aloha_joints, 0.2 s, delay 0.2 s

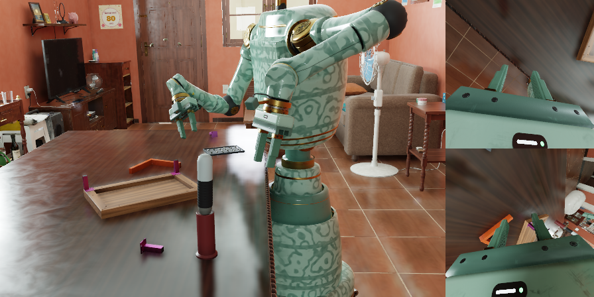R joints 22 19 -19 112 102 -119 41, 406 -84 112, -3 66 -75, -61 58 54, 48. L joints 55 107 -73 120 97 -59 45, 334 521 161, 25 4 -97, 18 -98 0, 50. Torso joints 320. Base. Camera 722 1548 483, -26 -93 -26, -96 27 -3
[0.963, 1.875, -1.266, 2.089, 1.686, -1.028, 0.779, 0.45, 0.386, 0.326, -0.335, 1.963, 1.772, -2.068, 0.716, 0.44, 0.320, 0.000, 0.000, 0.000]

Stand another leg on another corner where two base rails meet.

[0.962, 1.875, -1.265, 2.089, 1.685, -1.029, 0.781, 0.45, 0.166, 0.537, -0.142, 2.078, 1.898, -1.960, 1.014, 0.42, 0.320, 0.000, 0.000, 0.000]
